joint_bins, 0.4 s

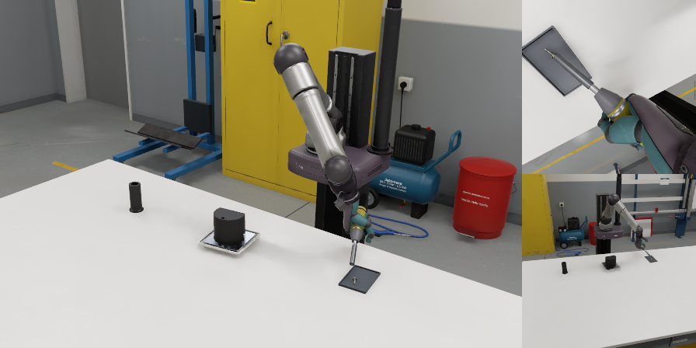R joints -4 45 41 110 -6 40 109, 316 335 69, -45 74 -50, 6 -54 -84, 0, tips 35 61 105, 19 34 73, 5 36 75, -9 28 70, -20 27 69. Torso joints 629. Base. Camera 1727 956 880, -74 -55 -38, -60 80 1

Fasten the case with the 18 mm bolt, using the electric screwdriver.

124 134 125 127 127 124 127 0 128 129 128 128 128 128 128 128 128 128 128 128 128 128 128 128 128 128 128
